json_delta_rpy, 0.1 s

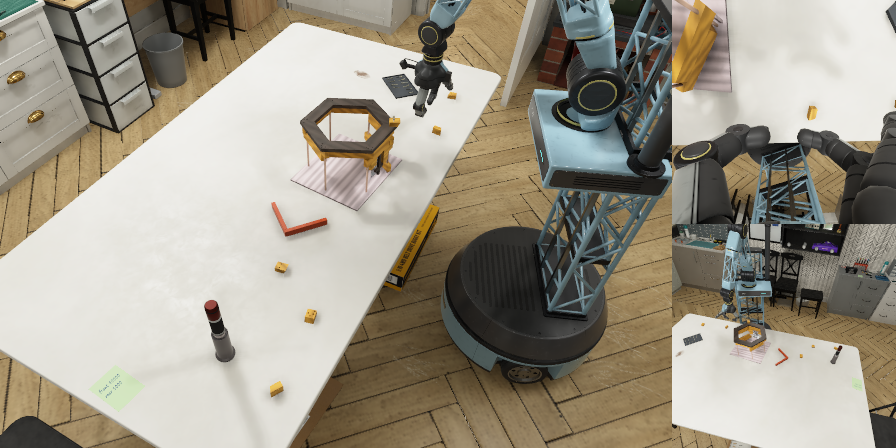R 476 -173 147, -2 -5 -100, -38 -92 5, 32, tips 0 -29 158, 30 125 157, 0 27 160, -30 125 157. Base. Camera 581 1306 1154, 9 -67 -73, -99 -13 0

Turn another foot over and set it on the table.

{"arm": {"position": {"x": -4.8, "y": -4.8, "z": -2.0}, "rotation": {"roll": 0.0, "pitch": 0.0, "yaw": 6.4}, "grip": 0.16, "thumb": {"thumb_x": 0.0, "thumb_y": 1.1, "thumb_z": 0.0}, "index": {"index_x": 0.0, "index_y": -1.6, "index_z": 1.2}, "middle": {"middle_x": 0.0, "middle_y": -1.2, "middle_z": -0.2}, "ring": {"ring_x": 0.0, "ring_y": -1.7, "ring_z": 1.3}}}
